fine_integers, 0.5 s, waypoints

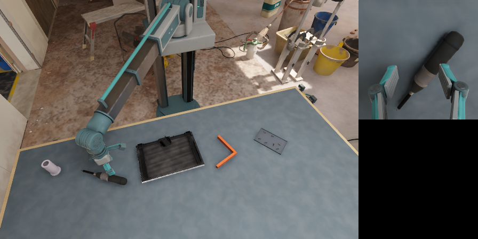R 720 -506 75, 2 3 -100, 100 9 3, 63. Base. Camera 1177 -277 909, -59 14 -79, 27 96 -3
71982,-50563,7533,-21104,-23218,-606,6261,0,0,0

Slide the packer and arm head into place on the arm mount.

70543,-45496,8193,-12848,-28743,-282,5953,0,-1,0
